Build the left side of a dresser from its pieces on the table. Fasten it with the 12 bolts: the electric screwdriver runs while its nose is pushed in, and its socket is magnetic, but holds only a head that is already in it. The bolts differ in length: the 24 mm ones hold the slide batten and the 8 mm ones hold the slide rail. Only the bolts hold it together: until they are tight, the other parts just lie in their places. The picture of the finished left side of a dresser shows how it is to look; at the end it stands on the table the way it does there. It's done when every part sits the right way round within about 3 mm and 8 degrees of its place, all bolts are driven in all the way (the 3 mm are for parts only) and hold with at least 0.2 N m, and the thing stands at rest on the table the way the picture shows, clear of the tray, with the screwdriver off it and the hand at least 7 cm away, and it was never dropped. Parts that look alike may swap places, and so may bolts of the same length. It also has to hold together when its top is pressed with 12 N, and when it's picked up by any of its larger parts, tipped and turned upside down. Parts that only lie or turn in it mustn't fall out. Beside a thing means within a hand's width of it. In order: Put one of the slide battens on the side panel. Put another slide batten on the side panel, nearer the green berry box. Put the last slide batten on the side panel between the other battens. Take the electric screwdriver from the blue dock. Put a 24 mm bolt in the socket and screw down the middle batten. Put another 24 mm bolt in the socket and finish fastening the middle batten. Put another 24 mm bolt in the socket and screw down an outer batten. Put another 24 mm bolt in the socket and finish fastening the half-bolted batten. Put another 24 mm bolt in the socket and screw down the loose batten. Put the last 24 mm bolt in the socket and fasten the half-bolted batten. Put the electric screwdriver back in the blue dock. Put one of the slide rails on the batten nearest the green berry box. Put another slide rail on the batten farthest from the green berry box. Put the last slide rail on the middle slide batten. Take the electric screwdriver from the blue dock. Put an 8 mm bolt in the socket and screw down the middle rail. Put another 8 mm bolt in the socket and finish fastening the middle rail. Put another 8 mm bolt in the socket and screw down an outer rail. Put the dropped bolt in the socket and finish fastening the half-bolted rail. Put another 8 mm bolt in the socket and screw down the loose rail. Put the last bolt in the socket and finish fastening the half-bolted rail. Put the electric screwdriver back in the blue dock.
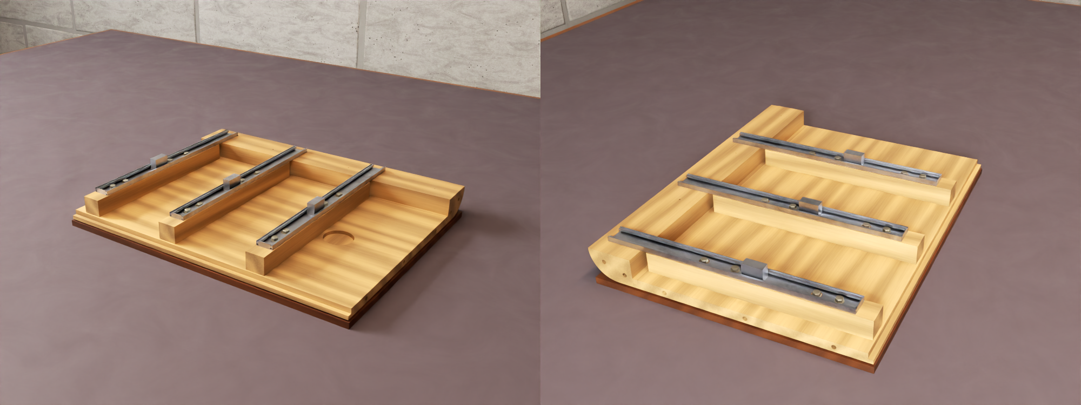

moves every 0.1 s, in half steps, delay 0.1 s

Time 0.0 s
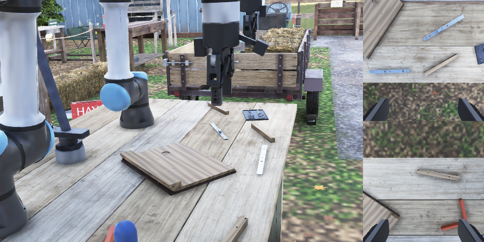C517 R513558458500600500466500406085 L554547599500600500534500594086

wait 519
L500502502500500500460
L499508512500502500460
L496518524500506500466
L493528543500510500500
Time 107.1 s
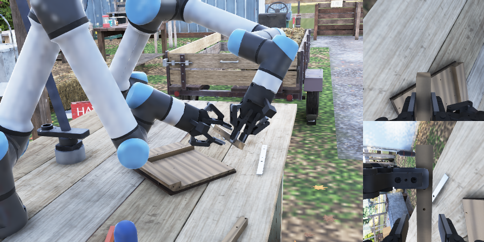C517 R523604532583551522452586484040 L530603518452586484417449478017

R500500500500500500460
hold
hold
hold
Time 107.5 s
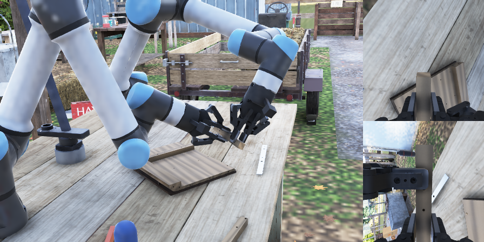C517 R523604532583551522452586484018 L530603518452586484417449478017

hold
hold
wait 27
L500500500500500500519
hold
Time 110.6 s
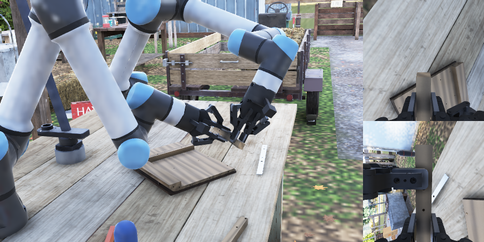C517 R523604532583551522452586484017 L530603518452586484417449478017

hold
hold
hold
L504494500
L510484501
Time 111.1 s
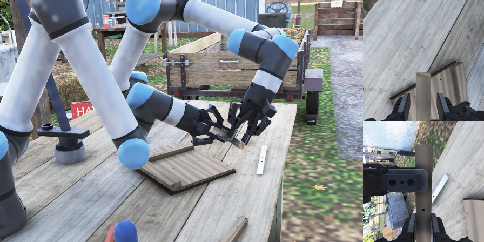C517 R523604532583551522452586484017 L530603518452586484417449478036

L516472505
R500500500500500502500 L523462508
R496500500502504506500 L525458508
R492500499505512510500 L524460506
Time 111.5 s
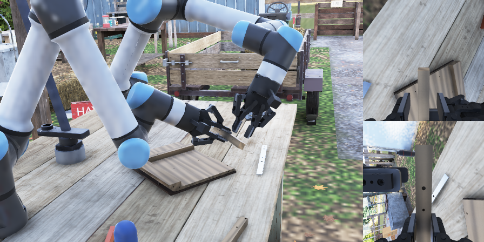C517 R523604531583551522451586485017 L535596520452586484417449478036

R488500497507522518500 L518472505
R484500497510530527500 L510482503
R480502497512538535500 L504492502
R476504496513542539500
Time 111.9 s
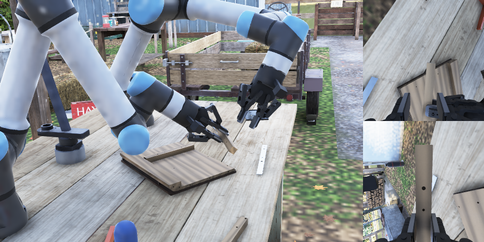C517 R520604531577563512437578501017 L538590520452586484417449478036

R474506496513544541500
R472508498513544541500
R474512498515544541500
R474518496515542539500
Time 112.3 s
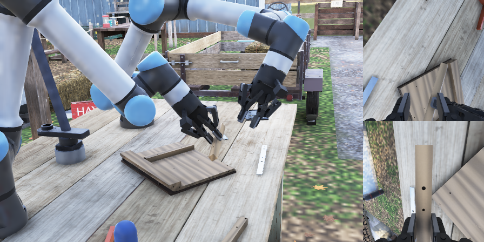C517 R515606530557582497423555532017 L538590520452586484417449478036

R474524496515542539500
R474530496515544541500
R474534496515544541500
R474536498515542539500
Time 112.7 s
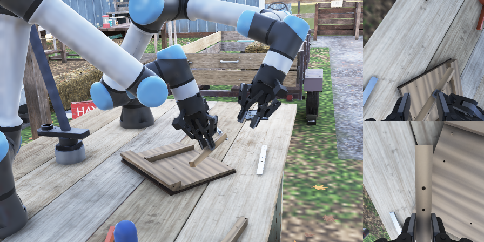C517 R509613529525597493428523566017 L538590520452586484417449478036

R478534500512538535500
R482528499512530529500
R486522499510522521500
R492514501505514514500
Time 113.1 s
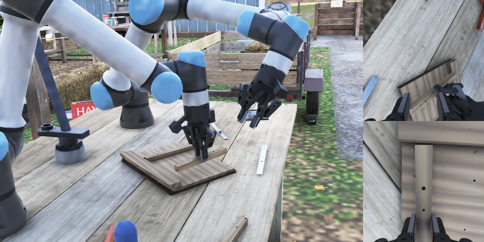C517 R505619529504600498442504581017 L538590520452586484417449478036

R498506500502506506500
hold
hold
hold
hold
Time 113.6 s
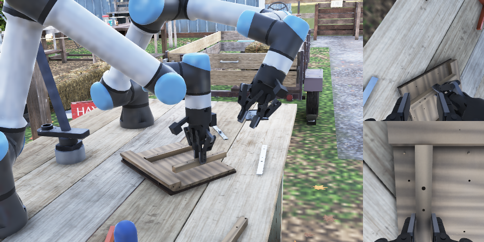C517 R504620529500600500446500584017 L538590520452586484417449478036

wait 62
R502502496
R503504492
R509508485
R513510481
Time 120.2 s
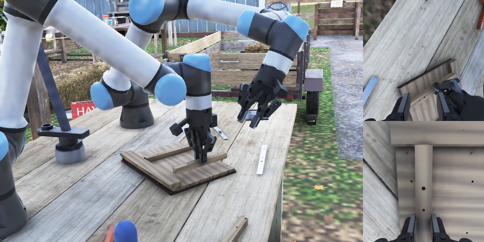C517 R505621528500600500446500584017 L538590520452586484417449478036

R511514481
R507516487
R506516494
R502514498
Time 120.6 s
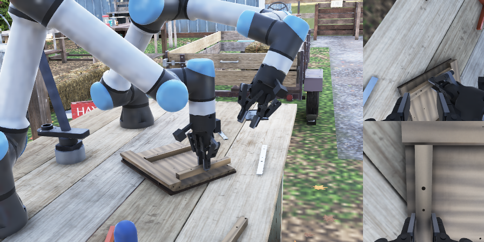C517 R507624525500600500446500584017 L538590520452586484417449478036

R500510500
R500506500
R502504500
R500504500
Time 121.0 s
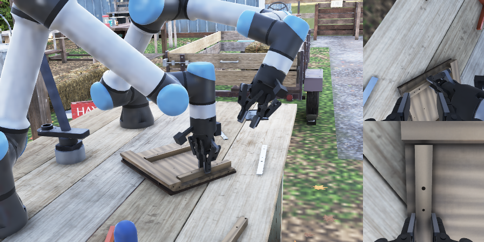C517 R507626524500600500446500584017 L538590520452586484417449478036

R500504500
R500504502
hold
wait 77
R500504500500500500515
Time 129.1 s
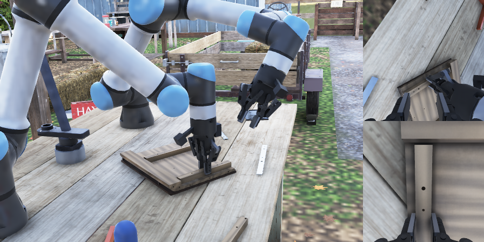C517 R507627524500600500446500584017 L538590520452586484417449478036

L503500508
L505498518
R500494500 L512498533
R500484500 L518500551
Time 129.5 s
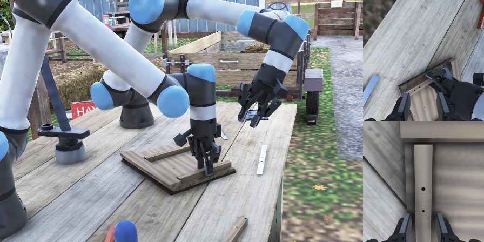C517 R507627524500600500446500584032 L539590523452586484417449478036

R500472494500498500500 L522500561
R501460484500496500509 L520498563
R506454468500494500500 L516502551
R510452449500490500500 L512500533
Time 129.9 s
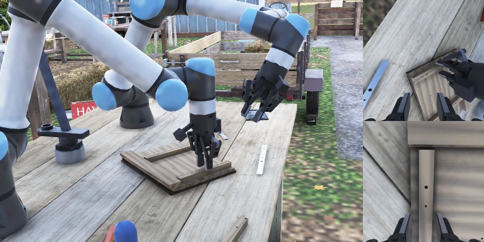C517 R507622523500600500444501583034 L543590534452586484417449478036

R515458429500486502500 L507500516
R518466417500484502500 L502498506
R521474404500482500500
R521480402498482500500
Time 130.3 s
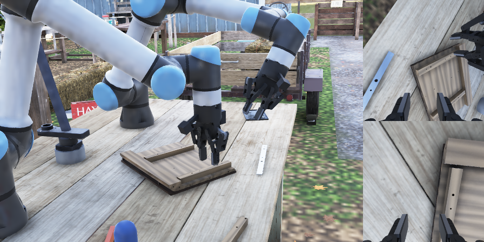C517 R510612506500600500435500576041 L545590539452586484417449478036

R521492400498482500500
R519502402500480500500
R521514404500480502500
R523524404498482500500
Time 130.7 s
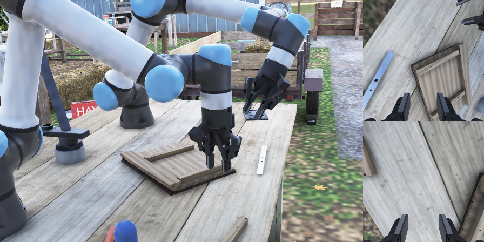C517 R514610487500600500426500567041 L545590539452586484417449478036

R522536406498482500500
R520540410498482500500
R516542417498484500500
R513536429500488498500
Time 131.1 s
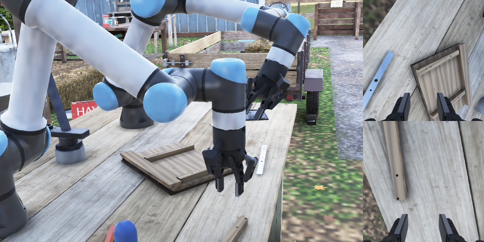C517 R519618464499600500416499555041 L545590539452586484417449478036

R508528445500490498500
R508518465498494500500
R505510484498496500500
hold
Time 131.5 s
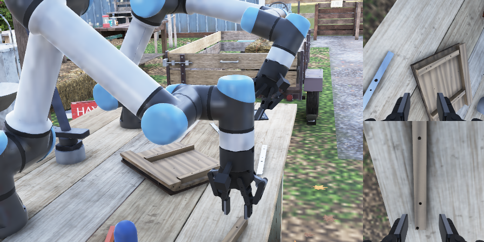C517 R521623454500600500413499550041 L545590539452586484417449478036

hold
hold
R500500500
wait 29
R500508500
R500516498
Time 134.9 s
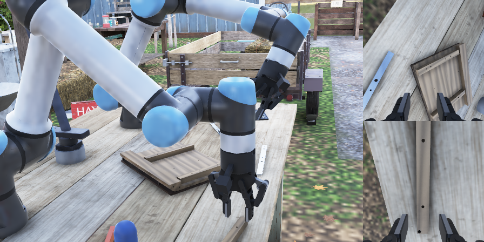C517 R521624453500600500413500549041 L545590539452586484417449478036

R500526498
R500532500500502500500
R498528502
R500514500
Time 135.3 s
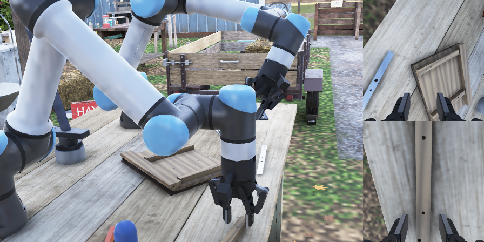C517 R521629453500600500413500549041 L545590539452586484417449478036

hold
hold
R500500500500500500460
R500500500500500500460
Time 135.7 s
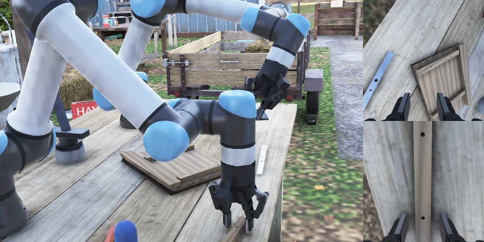C517 R521631453500600500413500550041 L545590539452586484417449478036

R500500500500500500460
hold
hold
hold
hold
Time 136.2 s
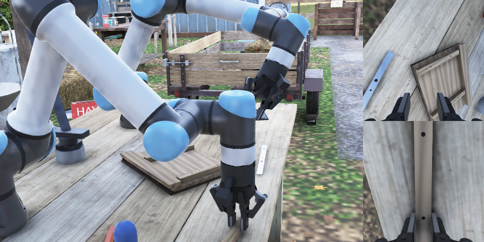C517 R521631453500600500413500550017 L545590539452586484417449478036

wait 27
R500496500 L498500500500502498504
R500490498 L492500501497506492500
R500478500502500502500 L482498499495512480500
R499462510506500506500 L474496498492518468500
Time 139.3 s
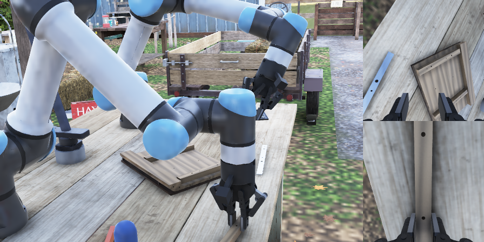C517 R521629453500600500413500549017 L543590539455588484414452481040

R500450524513500511500 L466496496489524459500
R499440538521502521500 L457494493486528449500
R496436556532502530500 L451492493486530445500
R497436570541502535500 L450492496486530443500
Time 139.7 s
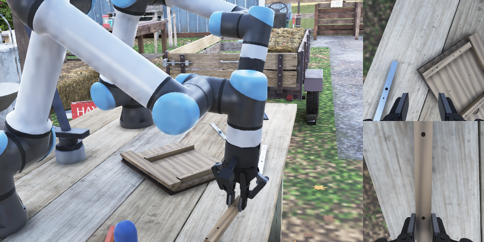C517 R520618459489599512414485549017 L535589538482597482402482502040

R496442581547504541500 L450492496486532443500
R494444583551504545500 L449490494486532443500
R494446585551504547500 L449492494486532443500
R496448586551504547500 L449492494484532443500
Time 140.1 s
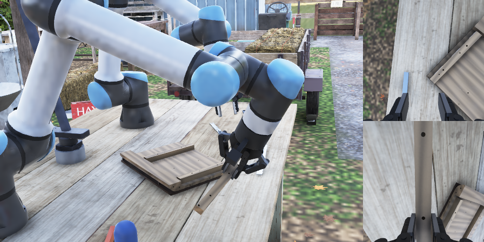C517 R519605476464583543425447540017 L524587537516594471406524525040

R496452586553504544500 L451492493484532445500
R498456584553506546500 L449492494486532445500
R498458582551506547500 L451492491486530445500
R500460586553504546500 L451492491486532445500
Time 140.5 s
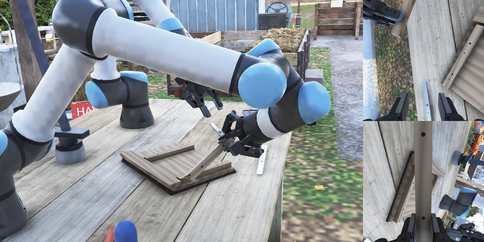C517 R519595495445547569448416516017 L514585536543577454433562540040

R500464584553504544500 L451494491486532445500
R498470582551504547500 L449494490484532445500
R499478574549504543500 L455494487484530449500
R503484566545504539500 L463496483487528453500
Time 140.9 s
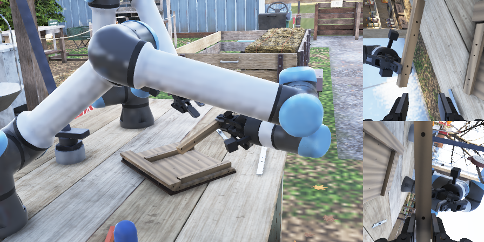C517 R519587513439502580477404484017 L503583534556551434473586543040

R504490552534504532500 L475500480489522461500
R502496534524502522500 L488504477492516472500
R501500518515502513500 L500508476495510482500
R501500508 L509508479
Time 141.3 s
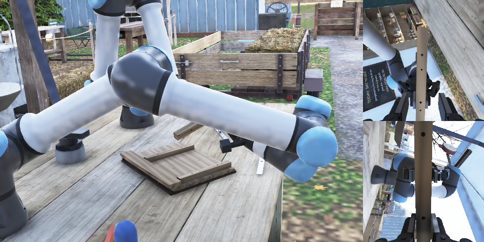C517 R519585522443473578494407463017 L498583530556532423502592539040

R500500502 L509504487
hold
hold
R500500500
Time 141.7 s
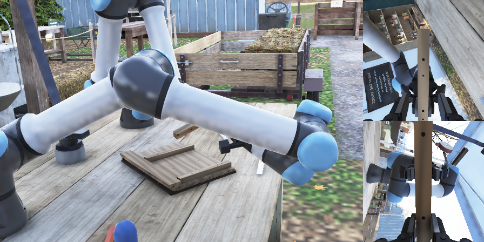C517 R519585523444471578495408462017 L499584528556530422504592538040

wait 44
L502502498
L505502492
L511504483500502500500
L518510475
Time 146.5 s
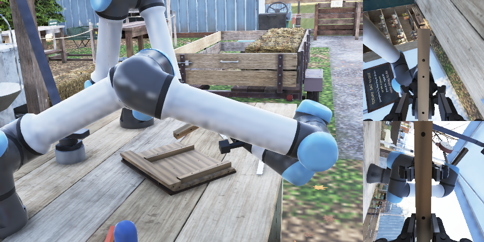C517 R519585523444471578495408462017 L500584527556530422504592538040

L522512472
L518510477
L513506483
L507504487
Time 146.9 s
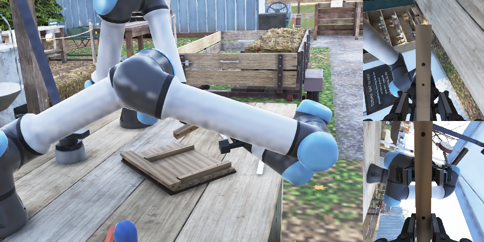C517 R519585523444471578495408462017 L504586521555530422504592539040

L505502492
L504502496
L502502498
hold
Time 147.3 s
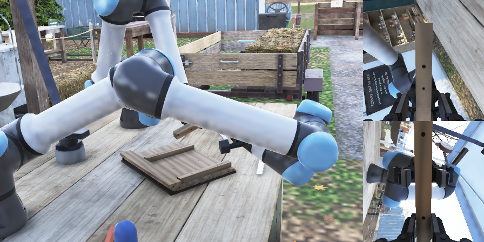C517 R519585523444471578495408462017 L505587519555530422505592538040

hold
L500500500500500500460
hold
hold
hold
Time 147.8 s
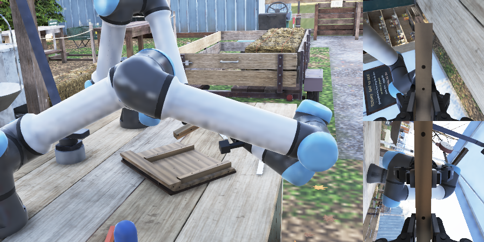C517 R519585523444471578495408462018 L505587519555530422505592538018

hold
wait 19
R500500500500500500518
hold
hold
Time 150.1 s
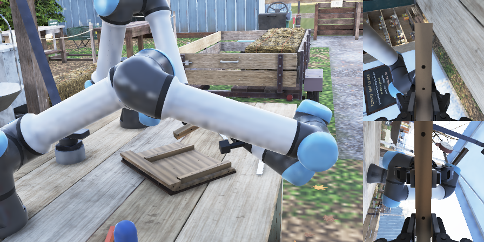C517 R519585523444471578495408462028 L505587519555530422505592539018

hold
R502500498
R505502492
R511506481
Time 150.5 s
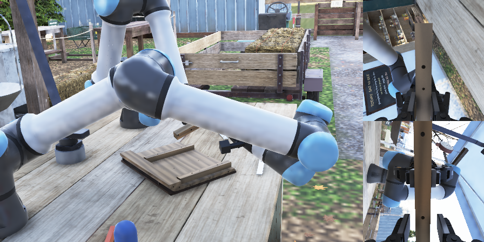C517 R520585523444471578495408462036 L505587519555530422505592538018

R520510471
R528514464 L498502502502500502500
R529516462 L496508506508500505500
R526514466 L491520517517498515500
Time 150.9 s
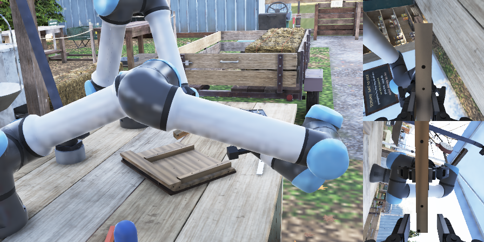C517 R524587516444471578495408462036 L505587520555531422504592540018

R516508477 L486534531526494524500
R509504487 L481548541536492534500
L477556550547490543500
L474560554551490547500
